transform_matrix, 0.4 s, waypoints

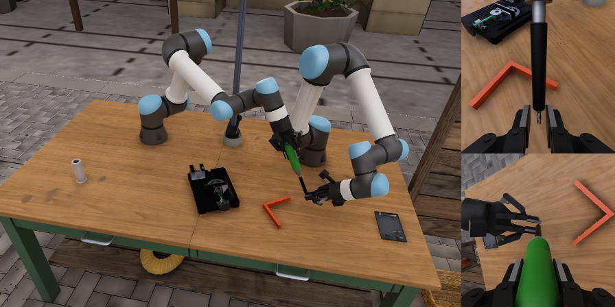R 417 294 273, 22 46 -86, -18 -85 -49, 33. L 468 398 116, -33 -71 -63, -90 43 0, 17. Camera 1505 226 1048, -79 -12 -60, -18 98 3
right matrix: 0.960 -0.177 0.217 0.417 -0.260 -0.852 0.455 0.294 0.104 -0.493 -0.864 0.273; gripper: 0.033
left matrix: -0.268 -0.905 -0.331 0.468 -0.565 0.426 -0.706 0.398 0.780 -0.002 -0.626 0.116; gripper: 0.017

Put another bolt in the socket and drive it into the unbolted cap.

right matrix: 0.957 -0.191 0.220 0.414 -0.273 -0.848 0.454 0.288 0.100 -0.494 -0.864 0.287; gripper: 0.024
left matrix: -0.264 -0.904 -0.336 0.471 -0.567 0.427 -0.704 0.407 0.780 0.005 -0.626 0.124
